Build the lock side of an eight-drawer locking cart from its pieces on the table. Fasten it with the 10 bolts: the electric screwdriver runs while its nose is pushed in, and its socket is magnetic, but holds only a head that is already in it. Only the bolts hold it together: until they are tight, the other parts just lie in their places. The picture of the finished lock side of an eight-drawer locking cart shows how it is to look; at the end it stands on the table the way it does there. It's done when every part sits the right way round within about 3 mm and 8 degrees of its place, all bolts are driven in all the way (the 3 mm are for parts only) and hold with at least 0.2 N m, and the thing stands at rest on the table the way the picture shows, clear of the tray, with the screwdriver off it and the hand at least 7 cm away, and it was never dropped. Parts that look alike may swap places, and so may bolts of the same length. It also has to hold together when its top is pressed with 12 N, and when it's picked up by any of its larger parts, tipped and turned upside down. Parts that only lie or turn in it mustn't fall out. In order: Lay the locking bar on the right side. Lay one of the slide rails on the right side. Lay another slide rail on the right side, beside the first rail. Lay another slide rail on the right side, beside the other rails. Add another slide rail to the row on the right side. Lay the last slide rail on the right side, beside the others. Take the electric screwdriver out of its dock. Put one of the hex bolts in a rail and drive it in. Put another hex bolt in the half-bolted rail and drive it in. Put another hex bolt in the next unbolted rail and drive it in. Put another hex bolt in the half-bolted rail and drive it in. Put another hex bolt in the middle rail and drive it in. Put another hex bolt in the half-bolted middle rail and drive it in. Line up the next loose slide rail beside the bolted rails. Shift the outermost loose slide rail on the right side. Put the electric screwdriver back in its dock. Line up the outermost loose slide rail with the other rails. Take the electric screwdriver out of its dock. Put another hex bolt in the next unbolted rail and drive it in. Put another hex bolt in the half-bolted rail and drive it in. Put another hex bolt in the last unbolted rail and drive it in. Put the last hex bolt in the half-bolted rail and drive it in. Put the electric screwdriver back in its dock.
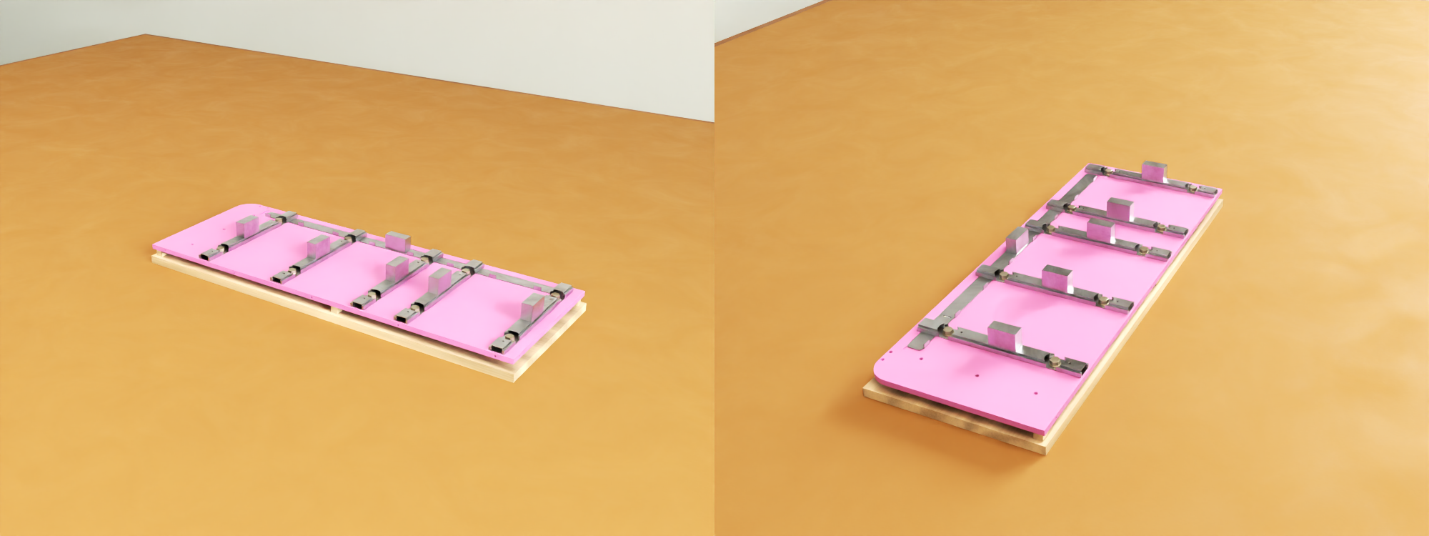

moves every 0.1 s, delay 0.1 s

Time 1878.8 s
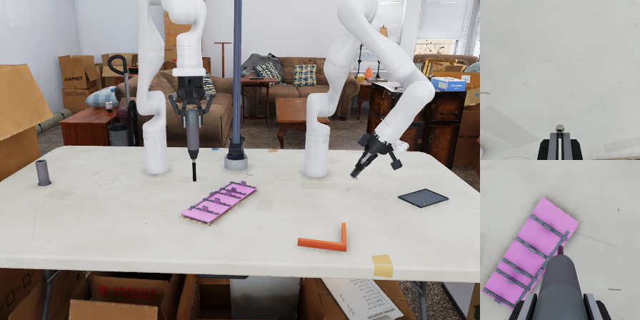C519 R468572542501600501400501492038e431475609 L596617554455586524441491420002e592490570

L473498495493515509500
L473497495493515509500
L472498495493515510500
L473498494493515510500
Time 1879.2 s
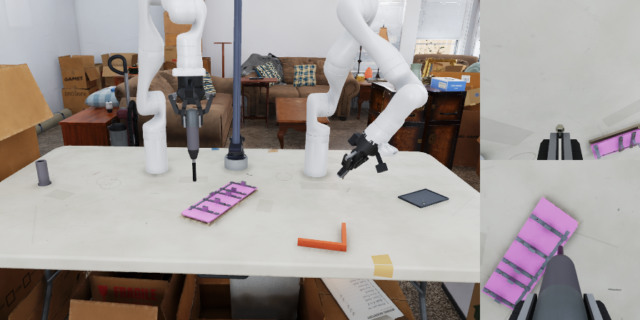C519 R468572542501600501400501492038e431475609 L585616551449582526426475437002e592490569

L474499495492515510500
L474499494492515510500
L474501495492514510500
L473502495492514510500
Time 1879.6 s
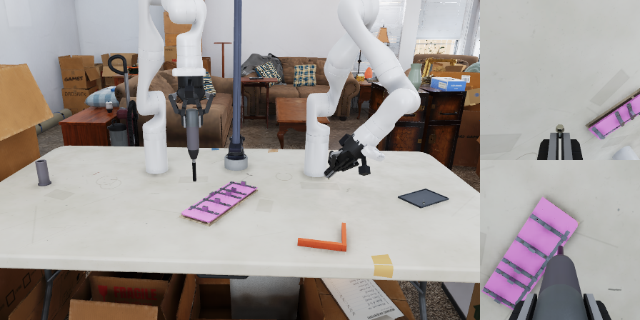C519 R468572542501600501400501492038e431475609 L575616549445578529420460456002e592491568

L474502495491513510500
L474502495491513510500
L474503495491513510500
L473504496491513511500
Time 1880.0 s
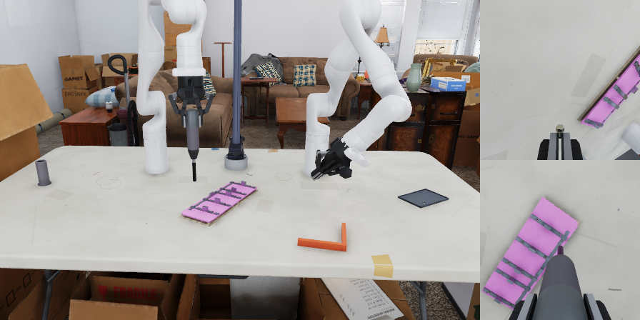C519 R468572542501600501400501492038e431475609 L562617546440573531420442481002e593494564

L474504496490513511500
L475503496490513511500
L474502496490512511500
L474502495490512511500e499509490
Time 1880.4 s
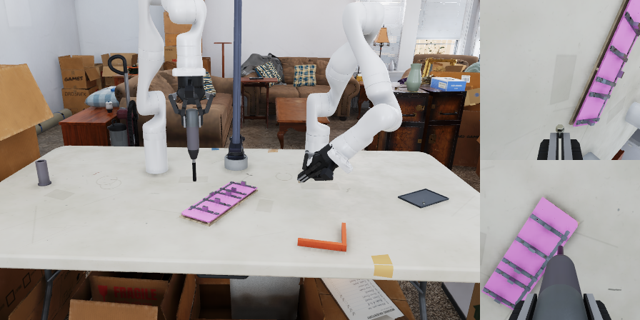C519 R468572542501600501400501492038e431475609 L552618545435569533428431502002e595497561

L474504495490512511500
L473504495489512511500
L474505494489511511500
L474504493489511511500
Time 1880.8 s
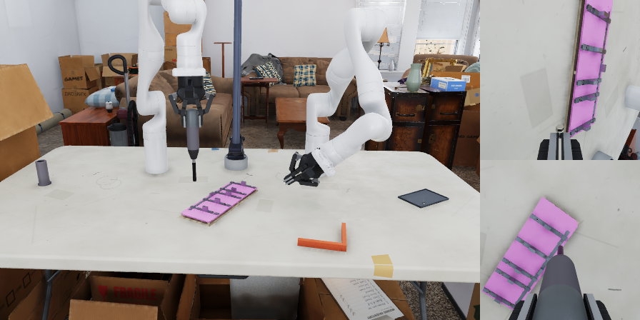C519 R468572542501600501400501492038e431475609 L540620542431563536444422529002e595503555

L474504495489511511500
L473503495489510512500
L473503495489510512500
L474503495489510512500
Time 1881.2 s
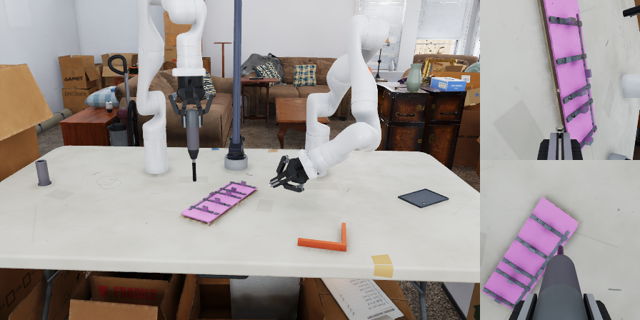C519 R468572542501600501400501492038e431475609 L528621540427557538464421549002e596510550

L473502495488510512500
L474503495488509511500
L474502495488509511500
L474503496488509512500
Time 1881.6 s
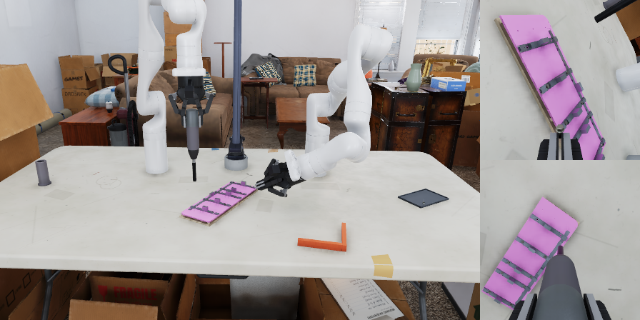C519 R468572542501600501400501492038e431475609 L519622538424552539482425564002e596514546

L474504495488509512500
L475503495488508512500
L475502495487508512500
L474503495487508513500
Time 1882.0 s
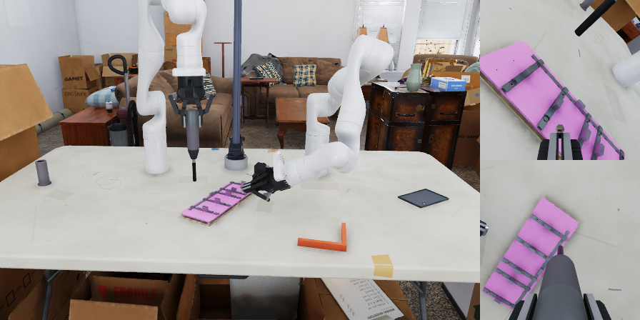C519 R468572542501600501400501492038e431475609 L506623536420545541506439579002e596525539

L473503495487507513500e495521488
L474503495487507512500
L474502496487507512500
L475504496487506512500
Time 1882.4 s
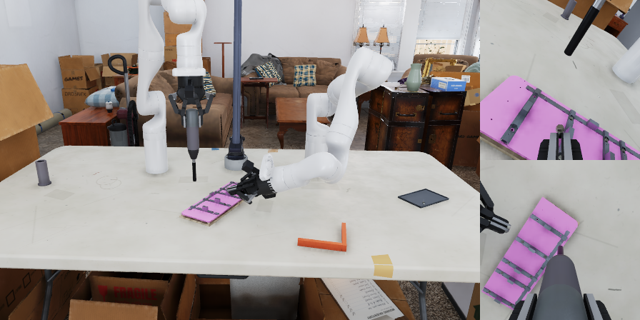C519 R468572542501600501400501492038e431475609 L495625533418538542525458587002e594533535

L474503499487506513500
L474502501487506513500
L474503502487506512500
L474503504487505512500
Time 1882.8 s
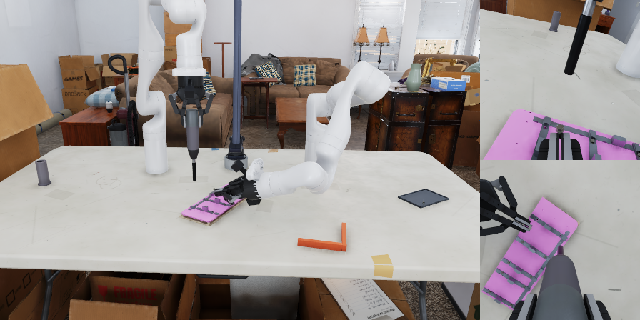C519 R468572542501600501400501492038e431475609 L486626533416532543538478590002e593541531

L474502507489504510500
L476502511492503508500
L479500511
L486501508
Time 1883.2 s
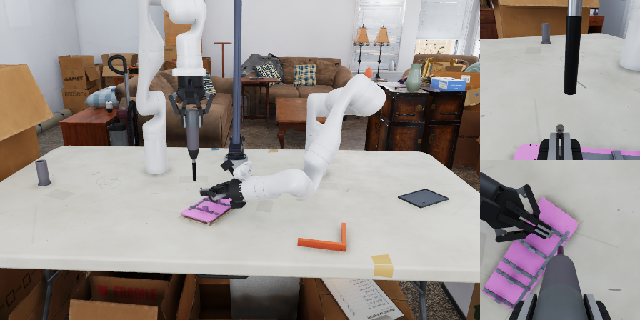C519 R468572542501600501400501492038e431475609 L474626536414526545546499589002e590549529

L492500505
hold
hold
hold
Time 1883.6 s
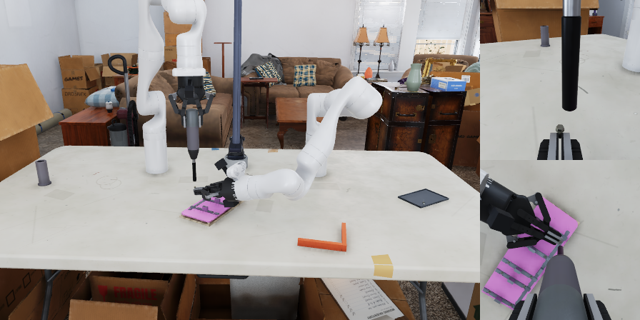C519 R468572542501600501400501492038e431475609 L471627538414526544546500589002e588550528

hold
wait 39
R501500498
R502503496500501500500
R501505495
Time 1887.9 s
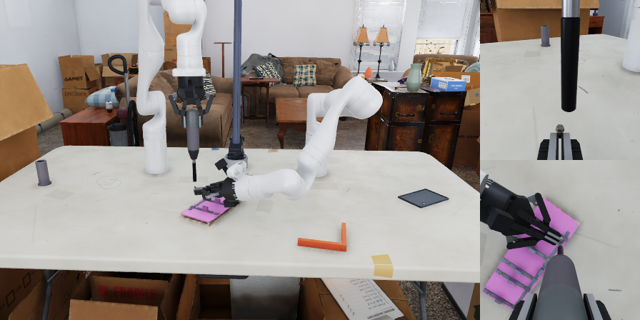C519 R468573541501600501400501492038e431475609 L471627538414526544546500589002e588550528

R500504496500501500500
R500502497
R500503498 L500499500
R500503499
